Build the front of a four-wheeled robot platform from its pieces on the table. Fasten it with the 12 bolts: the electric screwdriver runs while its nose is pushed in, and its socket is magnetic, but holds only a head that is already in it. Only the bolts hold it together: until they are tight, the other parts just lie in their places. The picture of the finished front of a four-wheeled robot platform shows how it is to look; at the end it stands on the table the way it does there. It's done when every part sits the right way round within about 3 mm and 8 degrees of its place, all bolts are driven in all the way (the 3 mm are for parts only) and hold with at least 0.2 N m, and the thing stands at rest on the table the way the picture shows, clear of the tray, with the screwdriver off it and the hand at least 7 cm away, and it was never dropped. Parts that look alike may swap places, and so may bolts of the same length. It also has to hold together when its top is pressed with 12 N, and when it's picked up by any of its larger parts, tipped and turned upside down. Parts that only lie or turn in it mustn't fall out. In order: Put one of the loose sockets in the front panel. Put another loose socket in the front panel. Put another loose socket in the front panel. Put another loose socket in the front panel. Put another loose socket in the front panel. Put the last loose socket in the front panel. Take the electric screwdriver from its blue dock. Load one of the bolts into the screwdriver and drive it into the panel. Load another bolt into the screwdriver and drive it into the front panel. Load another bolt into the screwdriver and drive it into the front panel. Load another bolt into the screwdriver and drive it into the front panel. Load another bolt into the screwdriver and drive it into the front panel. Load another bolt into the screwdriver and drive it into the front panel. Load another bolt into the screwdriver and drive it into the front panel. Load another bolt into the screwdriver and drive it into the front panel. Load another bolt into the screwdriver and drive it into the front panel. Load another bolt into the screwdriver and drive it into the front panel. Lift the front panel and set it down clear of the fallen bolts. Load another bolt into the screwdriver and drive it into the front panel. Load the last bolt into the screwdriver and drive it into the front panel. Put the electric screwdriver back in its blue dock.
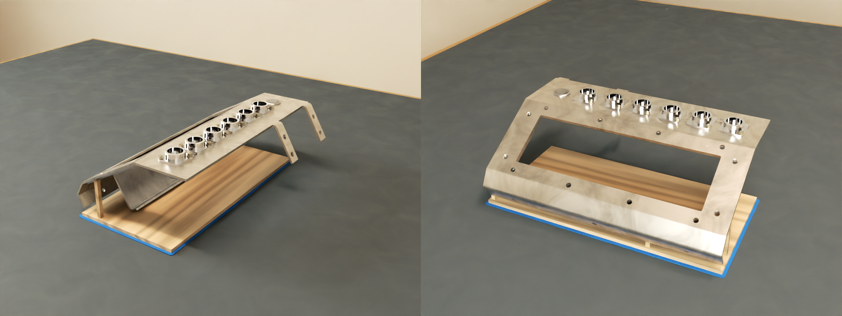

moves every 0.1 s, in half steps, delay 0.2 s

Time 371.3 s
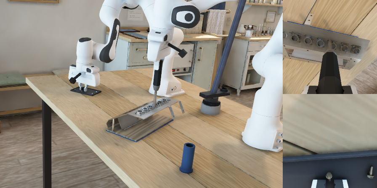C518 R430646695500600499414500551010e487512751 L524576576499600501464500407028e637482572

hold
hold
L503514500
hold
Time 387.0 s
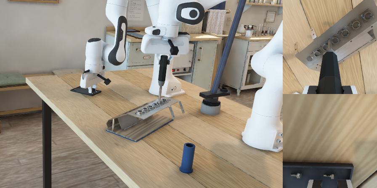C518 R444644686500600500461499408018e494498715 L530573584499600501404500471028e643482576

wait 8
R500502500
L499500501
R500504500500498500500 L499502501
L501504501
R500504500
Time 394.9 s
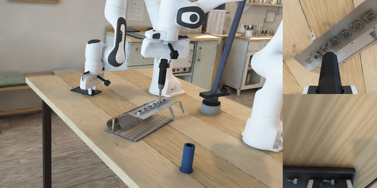C518 R444646686500600499461499408018e492499715 L530577584499600502405499470028e642482576

hold
hold
hold
hold
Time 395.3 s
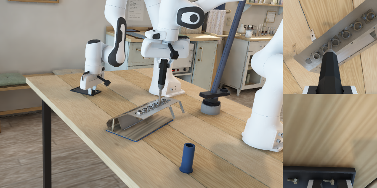C518 R444646686500600499461499408018e492499715 L530577583499600502404500470028e642482576

R500502500
hold
hold
hold
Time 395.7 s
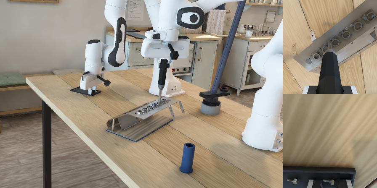C518 R444646686500600499461499408018e492499715 L530577583499600502405500470028e642482576

hold
R500500500500500500497 L503514500
hold
hold
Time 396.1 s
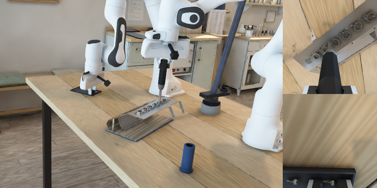C518 R444646686500600499461499408018e492499715 L530577584499600502405499470028e642482576

R500500500500500500497 L503514497
hold
R500500500500500500497
hold
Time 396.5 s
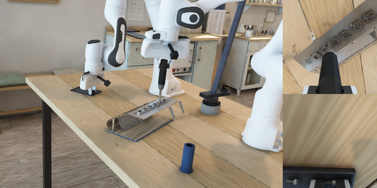C518 R444646686500600499461499408013e492499715 L530577584499600502404500470028e642482576

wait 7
R497498503
R492494506500504500500
R490494507
R493498505500504500500
R494504503
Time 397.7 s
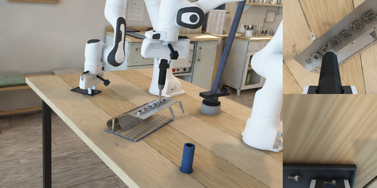C518 R443645687500600499459499409013e493499715 L530577584499600502404500470028e642482576

hold
R500502500
hold
hold
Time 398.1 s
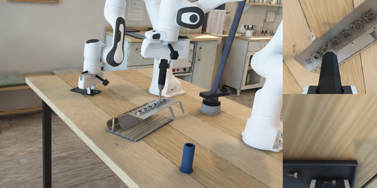C518 R442646687500600499458499409013e492499716 L530577584499600502404500470028e642482576

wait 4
L504512498
R500502500 L504502498
L503488497
L500468500
R501502499 L493452507
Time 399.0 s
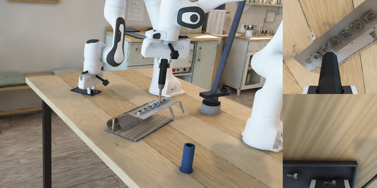C518 R442646687500600499458499409013e492499715 L530576584498600502405499470028e643482576

L472446534
L453456560
R500500500 L444462576499500499500
L441462579
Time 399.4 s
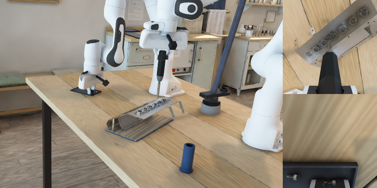C518 R442646687500600499458499409013e492500715 L525567590500600501405500470028e640482576

L442462580
L442464580
L441468582
L440470583
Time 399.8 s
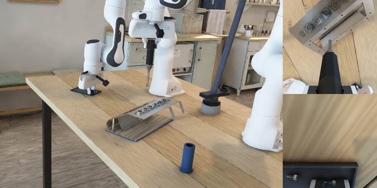C518 R442646687500600499458499409013e492499715 L513559607500600500405500470028e627483575

L441470582500500500500
L442468580
L444472576
L449478567500502500500
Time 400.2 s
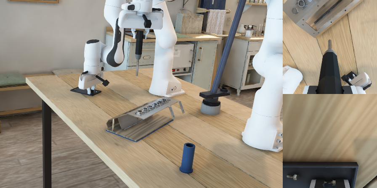C518 R442646687500600499458499409013e492499715 L500552624500600500405500470028e610488576

L469496542
L488512519
L499514504
L500506500
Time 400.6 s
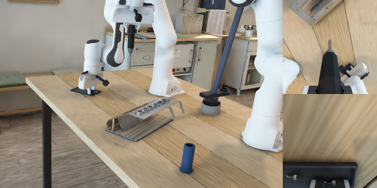C518 R442646687500600499458499409013e492499715 L493550633501600499404501471028e599494578

hold
hold
hold
R500500500500500500506
hold
